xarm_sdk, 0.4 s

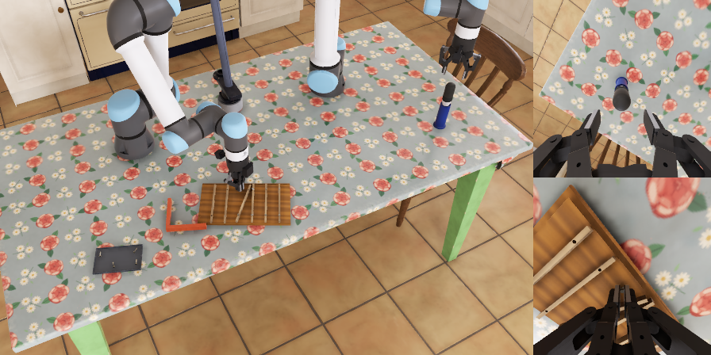R 453 -150 802, 0 0 -100, -44 90 0, 5. L 469 691 1016, 3 -4 -100, -79 -61 0, 61. Camera 1603 -565 2151, -62 28 -73, 42 91 -1
right.set_servo_cartesian([453.0, -150.3, 802.3, 179.9, 0.3, -154.0])
right.set_gripper_position(53)
left.set_servo_cartesian([468.7, 690.9, 1016.5, -179.9, -3.0, -52.2])
left.set_gripper_position(603)

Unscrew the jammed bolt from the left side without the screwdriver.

right.set_servo_cartesian([453.3, -150.3, 802.1, 179.9, 0.3, -154.0])
right.set_gripper_position(63)
left.set_servo_cartesian([468.7, 690.8, 1016.5, -179.8, -3.0, -52.2])
